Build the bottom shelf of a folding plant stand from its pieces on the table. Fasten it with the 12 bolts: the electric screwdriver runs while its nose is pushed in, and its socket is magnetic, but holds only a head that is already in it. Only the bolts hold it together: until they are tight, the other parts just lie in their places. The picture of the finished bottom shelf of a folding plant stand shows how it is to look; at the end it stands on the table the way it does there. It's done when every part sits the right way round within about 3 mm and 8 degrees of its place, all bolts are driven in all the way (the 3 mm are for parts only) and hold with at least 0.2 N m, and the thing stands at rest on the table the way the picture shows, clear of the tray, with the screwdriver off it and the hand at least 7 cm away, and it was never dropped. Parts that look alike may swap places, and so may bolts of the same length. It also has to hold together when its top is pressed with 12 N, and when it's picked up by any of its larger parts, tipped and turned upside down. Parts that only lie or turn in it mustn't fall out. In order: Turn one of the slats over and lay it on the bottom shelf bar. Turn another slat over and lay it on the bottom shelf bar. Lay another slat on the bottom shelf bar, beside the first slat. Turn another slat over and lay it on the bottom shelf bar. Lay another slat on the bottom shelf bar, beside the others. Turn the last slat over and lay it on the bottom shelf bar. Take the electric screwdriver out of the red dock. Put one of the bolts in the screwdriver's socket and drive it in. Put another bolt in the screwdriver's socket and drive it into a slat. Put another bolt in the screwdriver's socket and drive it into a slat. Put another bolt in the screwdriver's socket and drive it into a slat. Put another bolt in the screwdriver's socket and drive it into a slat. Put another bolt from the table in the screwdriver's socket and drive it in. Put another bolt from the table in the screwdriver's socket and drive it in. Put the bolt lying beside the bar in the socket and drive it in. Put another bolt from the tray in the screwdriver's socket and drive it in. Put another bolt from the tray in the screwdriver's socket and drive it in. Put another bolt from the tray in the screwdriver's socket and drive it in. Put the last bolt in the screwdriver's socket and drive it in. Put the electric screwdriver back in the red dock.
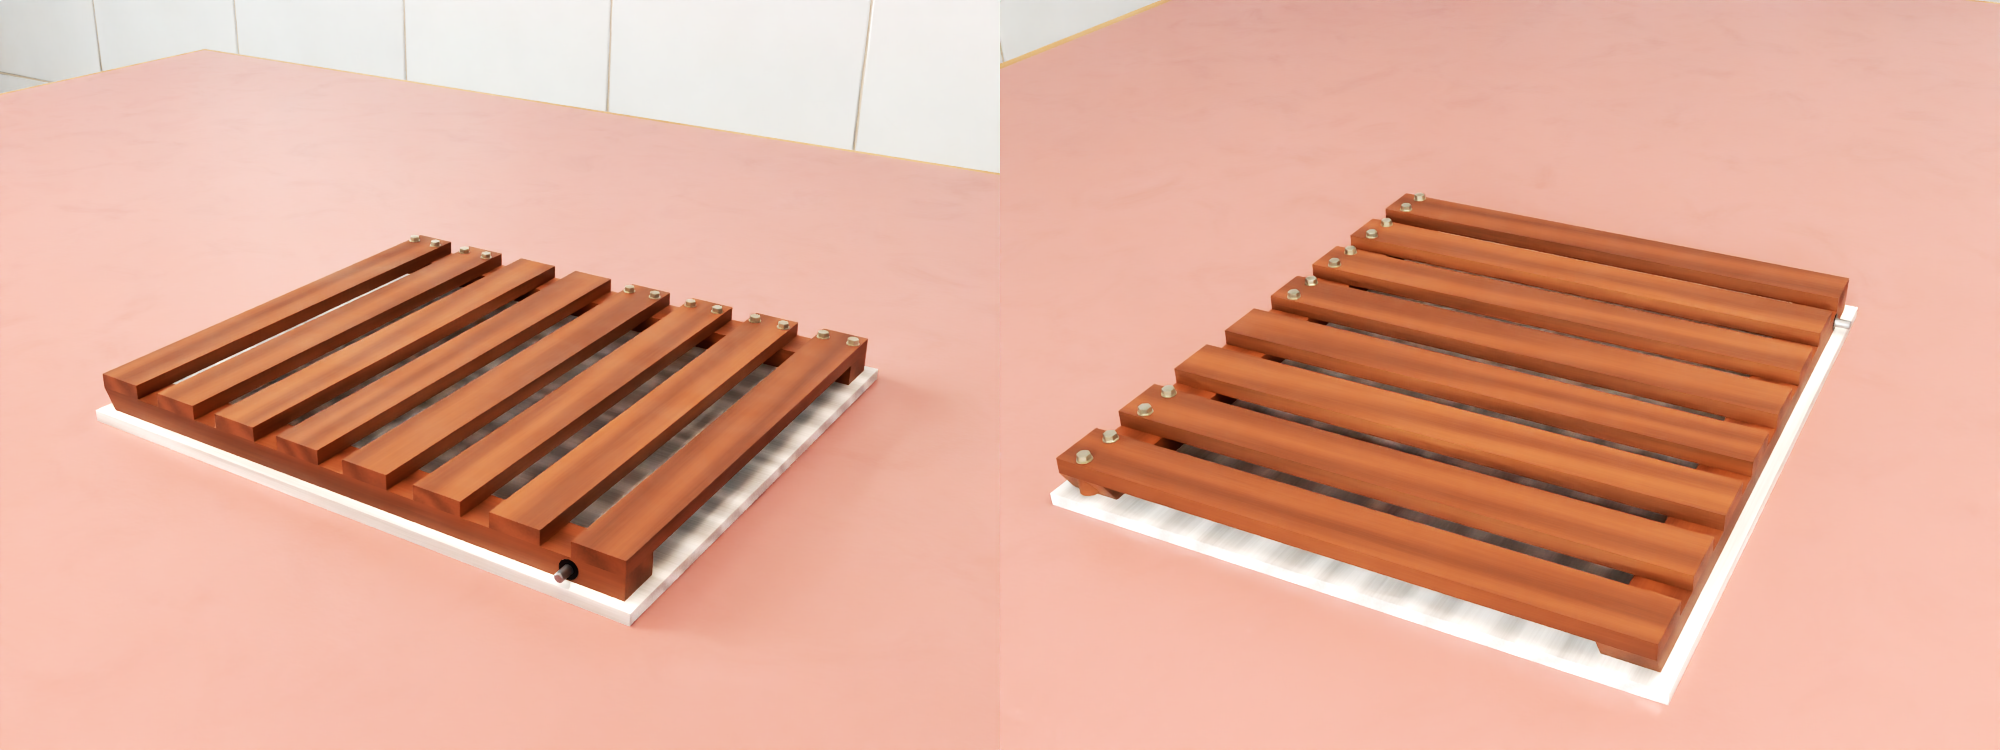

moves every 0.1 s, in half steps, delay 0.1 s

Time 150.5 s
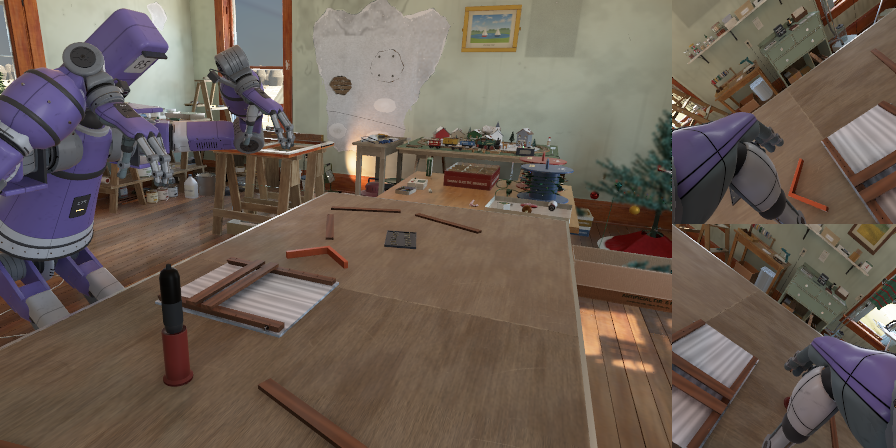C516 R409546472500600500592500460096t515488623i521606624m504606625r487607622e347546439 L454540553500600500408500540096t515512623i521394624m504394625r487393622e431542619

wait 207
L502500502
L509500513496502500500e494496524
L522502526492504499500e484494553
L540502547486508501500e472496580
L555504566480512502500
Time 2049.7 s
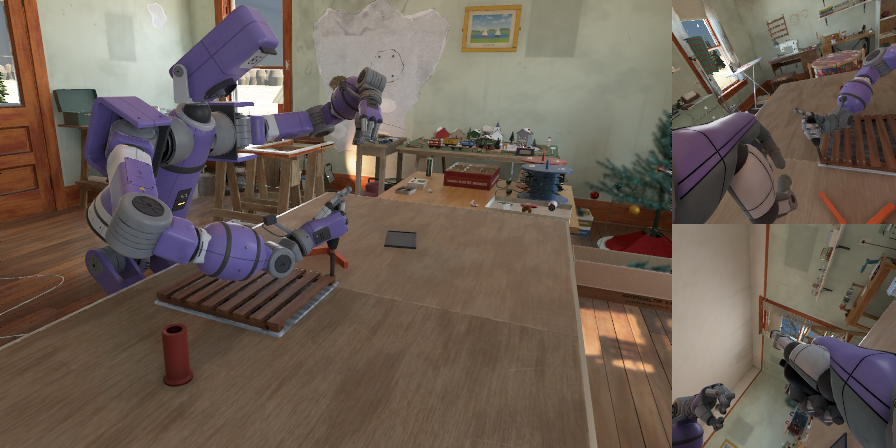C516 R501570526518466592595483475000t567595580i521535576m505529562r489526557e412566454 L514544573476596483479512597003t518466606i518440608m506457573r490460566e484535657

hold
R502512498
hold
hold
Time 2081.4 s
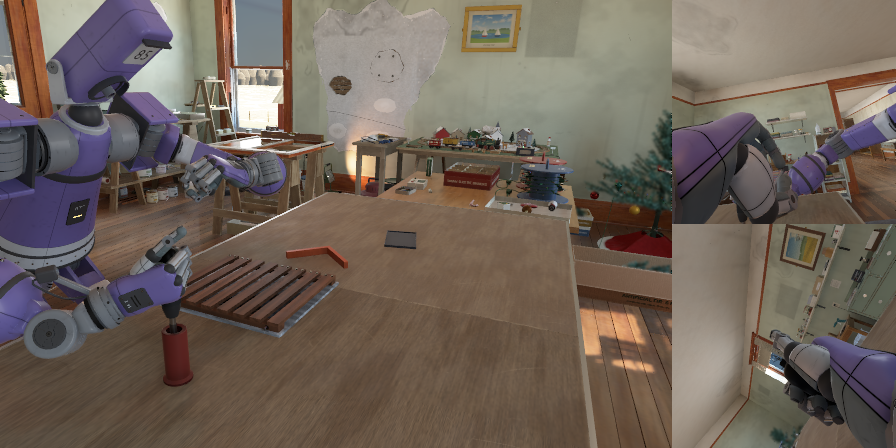C516 R441567431535465587589484458000t567595580i521535576m505529562r489526557e340555408 L424557483436553445503573568003t518466606i518440608m506457573r490460566e438570593

R500512500
hold
hold
R500498502
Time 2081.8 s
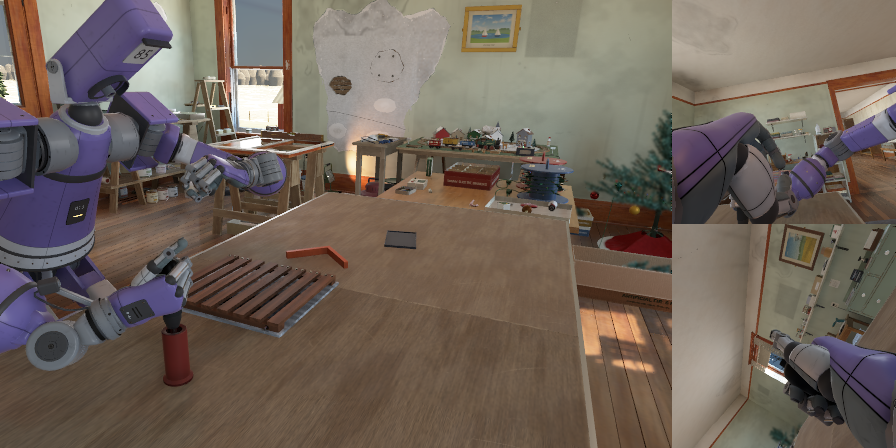C516 R441570431535465587589484458000t567595580i521535576m505529562r489526557e341556409 L424557483436553445503573568003t518466606i518440608m506457573r490460566e438570593

hold
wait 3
R500500500
R500504500
R500508502
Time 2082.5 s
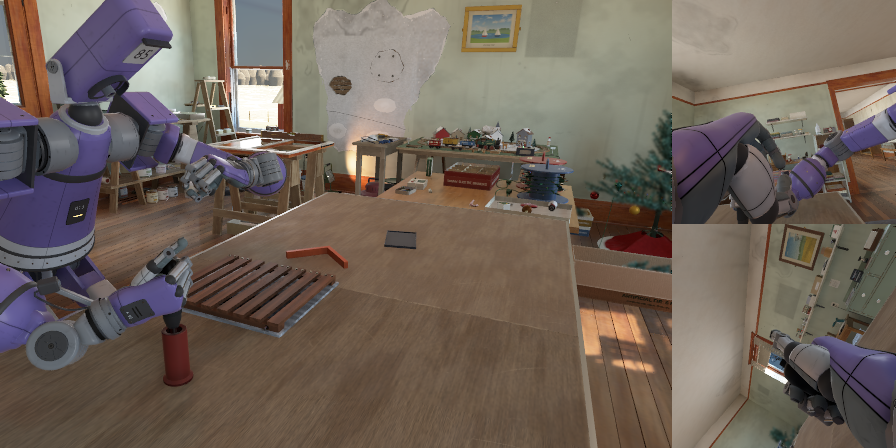C516 R441570431535466587589484458000t567595580i521535576m505529562r489526557e341556409 L424557483436553445503573568003t518466606i518440608m506457573r490460566e438570593

R500510502
R500510500
R500510500
R500510500
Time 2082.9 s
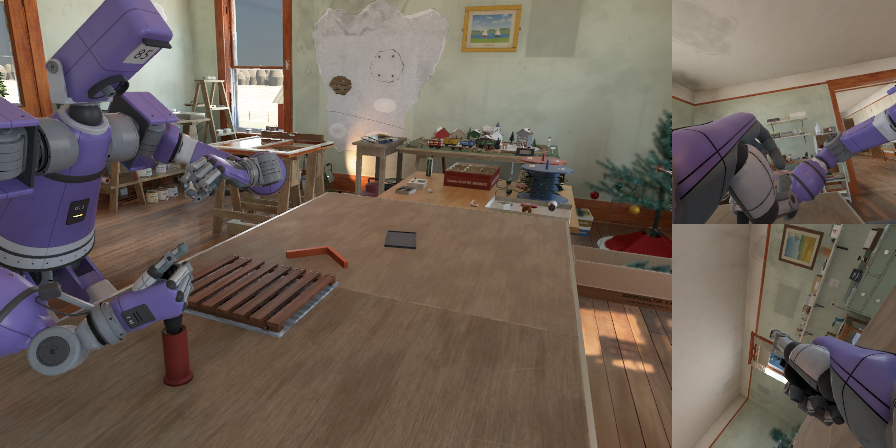C516 R441572431535465587589484458000t567595580i521535576m505529562r489526557e342557409 L424557483436553445503573568003t518466606i518440608m506457573r490460566e438570593

R500508500
R500508500
R500508500
hold
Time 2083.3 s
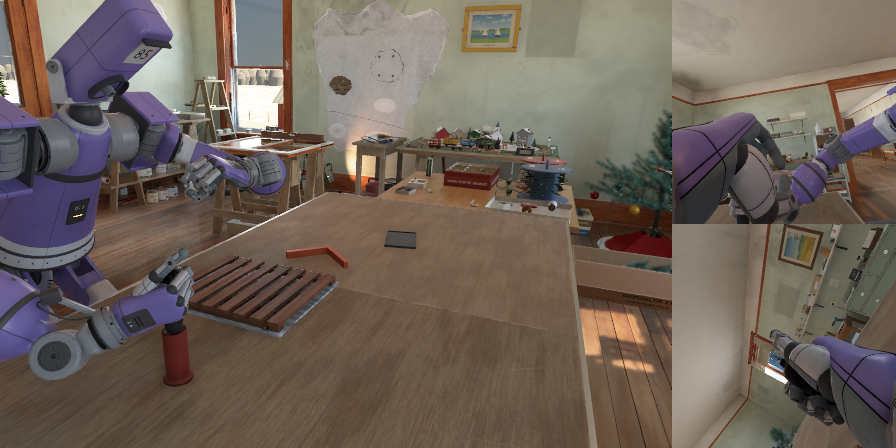C516 R441574431535465587589484458000t567595580i521535576m505529562r489526557e343558410 L424557483436553445503573568003t518466606i518440608m506457573r490460566e438570593

R500500500
hold
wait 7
R500500498500500500500i500500498m500501498r500501498
Ri500507509m500506514r500505514
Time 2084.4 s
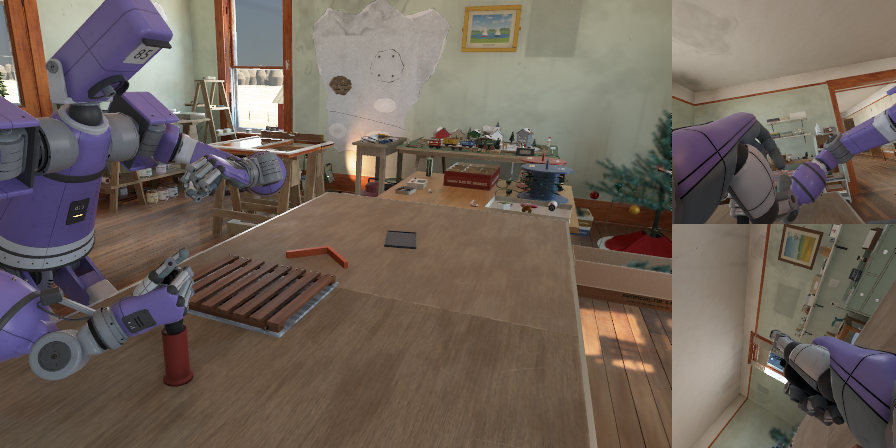C516 R441574431535466587589484458000t567595580i521535576m505529562r489526557e343558410 L424557483436553445503573568003t518466606i518440608m506457573r490460566e438570593

Ri501525521m500524536r499520535
Ri502539526m500550545r498544543
Ri502535517m500548533r499548534
Ri501523509m500530514r499533516
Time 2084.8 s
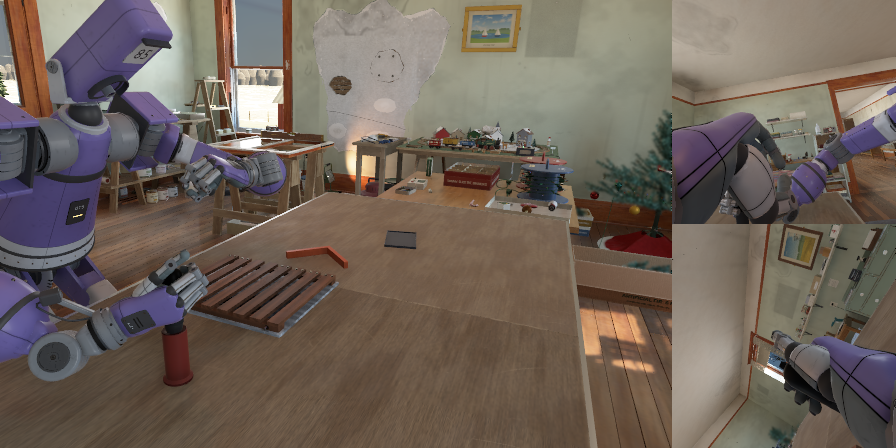C516 R441574431535466587589484458000t565596580i522563601m505560604r489554597e343558410 L424557483436553445503573568003t518466606i518440608m506457573r490460566e438570593

Ri500512502m499513503
Ri500505501m500506501r499504501
hold
hold
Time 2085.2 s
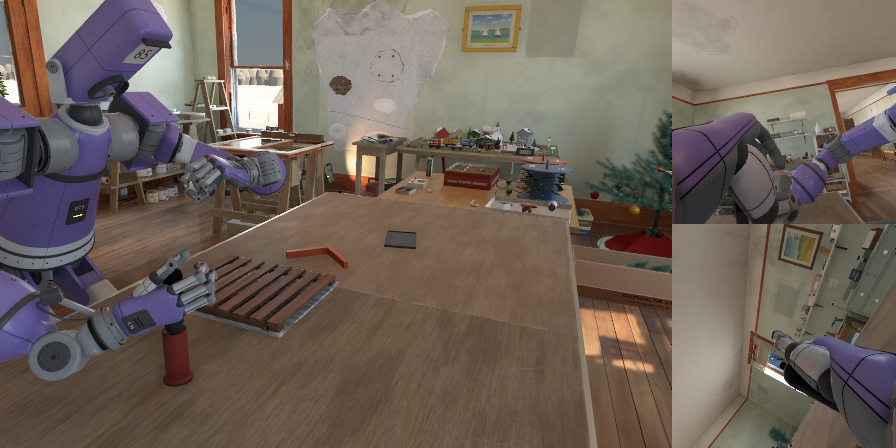C516 R441574431535466587589484458000t565596580i523580605m505582611r487577606e343558410 L424557483436553445503573568003t518466606i518440608m506457573r490460566e438570593

Rr500501500
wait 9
R498502500498500502500
R494504500494500506500
R490504499487498513500
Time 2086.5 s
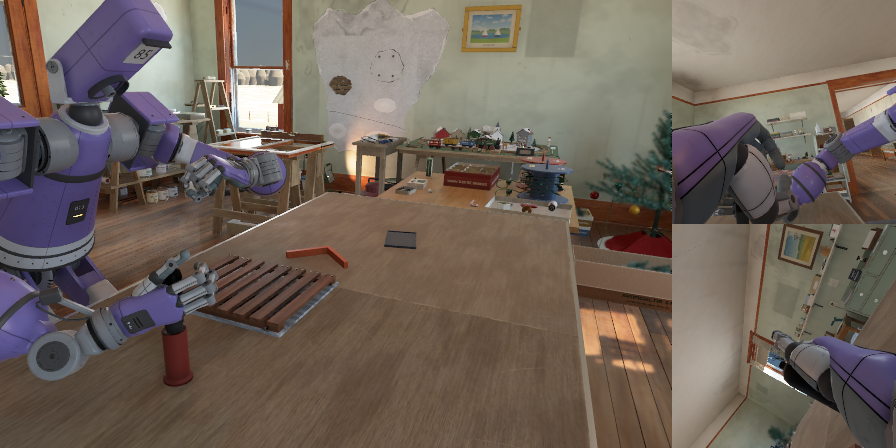C516 R441575431535467588589484458000t565596580i523580605m505584611r487578606e343558410 L424557483436553445503573568003t518466606i518440608m506457573r490460566e438570593

R486506499482498521500
R482510497478498524500
R478510494478498524500
R480504494480498523500
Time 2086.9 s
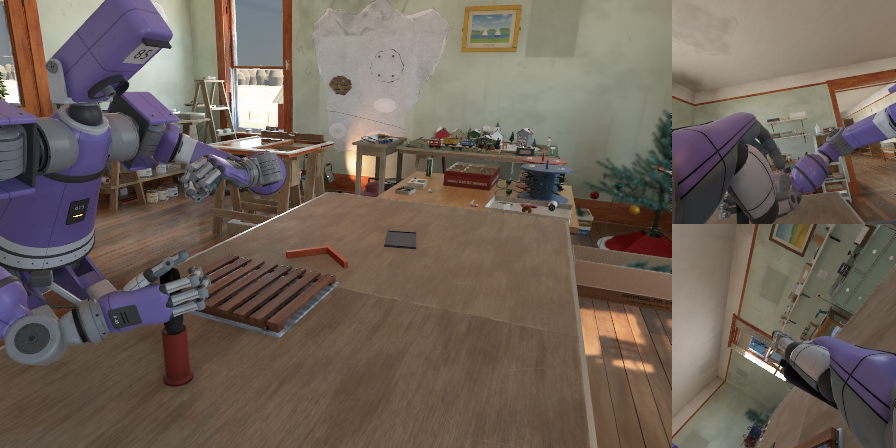C516 R438577431538485591592492461000t565596580i523580605m505584611r487578606e337552408 L424557483436553445503573568003t518466606i518440608m506457573r490460566e438570593

R482492497480498521500
R490466497487498513500
R496442500494498506500
R500426500
